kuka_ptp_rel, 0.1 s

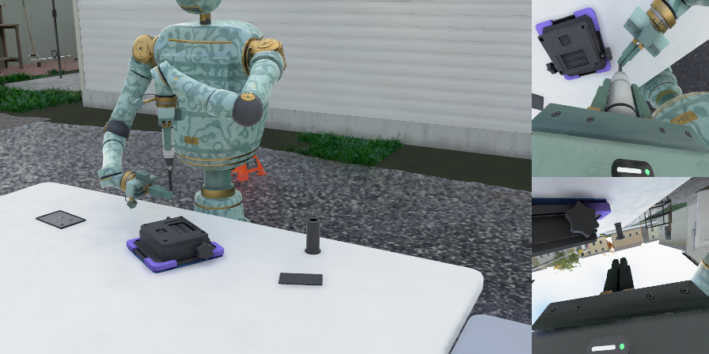R joints 21 21 -49 81 129 -68 101, 334 39 120, -17 97 -20, -98 -17 0, 2. L joints 70 22 -74 122 125 -135 91, 333 50 283, 0 -1 -100, -81 -59 0, 34. Torso joints 407. Base. Camera 1791 1244 742, -83 -48 -29, -50 87 -1

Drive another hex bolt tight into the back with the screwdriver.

R: GRIP(0.0)
L: PTP_REL {A1 -0.18, A2 -0.02, A3 0.05, A4 -0.17, A5 -0.23, A6 0.09, A7 -0.61}
L: GRIP(0.0)
